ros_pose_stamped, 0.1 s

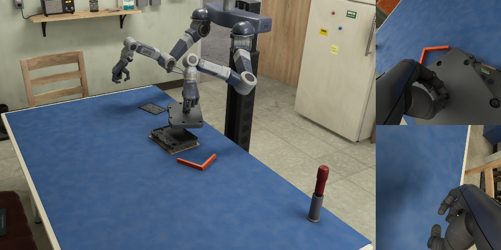R 625 -194 887, -29 -3 -96, 91 -32 -26, 9, tips 18 30 106, 18 64 108, 7 43 74, -10 40 66, -21 39 59. L 538 386 924, 1 -13 -99, -42 -90 12, 3, tips 15 -37 124, 24 -55 125, 5 -56 126, -10 -43 56, -22 -42 51. Base. Camera 1441 1872 1728, -47 -76 -45, -86 52 2
right_pose: {position: {x: 0.6246, y: -0.1941, z: 0.8866}, orientation: {x: -0.802, y: -0.579, z: 0.127, w: 0.072}}
right_gripper: {position: 0.0093}
right_thumb: {thumb_x: 0.0175, thumb_y: 0.0295, thumb_z: 0.1063}
right_index: {index_x: 0.0179, index_y: 0.0642, index_z: 0.1080}
right_middle: {middle_x: 0.0066, middle_y: 0.0434, middle_z: 0.0737}
right_ring: {ring_x: -0.0098, ring_y: 0.0399, ring_z: 0.0663}
right_little: {little_x: -0.0211, little_y: 0.0392, little_z: 0.0592}
left_pose: {position: {x: 0.5384, y: 0.3858, z: 0.9243}, orientation: {x: 0.975, y: -0.213, z: 0.018, w: 0.065}}
left_gripper: {position: 0.0033}
left_thumb: {thumb_x: 0.0145, thumb_y: -0.0372, thumb_z: 0.1243}
left_index: {index_x: 0.0238, index_y: -0.0553, index_z: 0.1254}
left_middle: {middle_x: 0.0055, middle_y: -0.0556, middle_z: 0.1255}
left_ring: {ring_x: -0.0104, ring_y: -0.0426, ring_z: 0.0560}
left_little: {little_x: -0.0219, little_y: -0.0416, little_z: 0.0506}
base: {forward: 0.0000, left: 0.0000, turn_left: 0.000}

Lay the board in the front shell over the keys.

right_pose: {position: {x: 0.6243, y: -0.1941, z: 0.8869}, orientation: {x: -0.802, y: -0.579, z: 0.127, w: 0.072}}
right_gripper: {position: 0.0097}
right_thumb: {thumb_x: 0.0175, thumb_y: 0.0296, thumb_z: 0.1063}
right_index: {index_x: 0.0181, index_y: 0.0641, index_z: 0.1079}
right_middle: {middle_x: 0.0066, middle_y: 0.0434, middle_z: 0.0738}
right_ring: {ring_x: -0.0098, ring_y: 0.0398, ring_z: 0.0659}
right_little: {little_x: -0.0217, little_y: 0.0390, little_z: 0.0594}
left_pose: {position: {x: 0.5565, y: 0.3820, z: 0.9152}, orientation: {x: 0.990, y: -0.136, z: 0.020, w: 0.042}}
left_gripper: {position: 0.0000}
left_thumb: {thumb_x: 0.0158, thumb_y: -0.0522, thumb_z: 0.1192}
left_index: {index_x: 0.0221, index_y: -0.0471, index_z: 0.1224}
left_middle: {middle_x: 0.0055, middle_y: -0.0477, middle_z: 0.1215}
left_ring: {ring_x: -0.0106, ring_y: -0.0429, ring_z: 0.0557}
left_little: {little_x: -0.0214, little_y: -0.0416, little_z: 0.0505}
base: {forward: -0.0001, left: -0.0002, turn_left: 0.000}
